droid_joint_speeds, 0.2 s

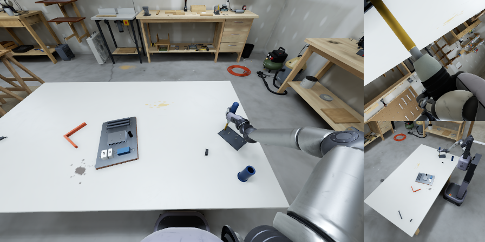R joints 114 50 20 93 -53 43 -105, 637 -298 904, 91 -41 -6, 40 91 -14, 0, tips 13 55 98, 17 60 105, 4 31 101, -10 44 100. Torso joints 738. Base. Head 0 50. Camera 128 -2 1407, 65 0 -76, 0 -100 0

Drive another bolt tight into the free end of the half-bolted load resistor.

[-0.05, -0.04, 0.03, -0.14, -0.06, -0.05, 0.11, 1.00, 0.000, 0.000, 0.000, 0.000, 0.000, 0.000, 0.000, 0.000, 0.000, 0.000, -0.011, -0.005, 0.000, 0.000, 0.000, 0.00, 0.00, 0.00]
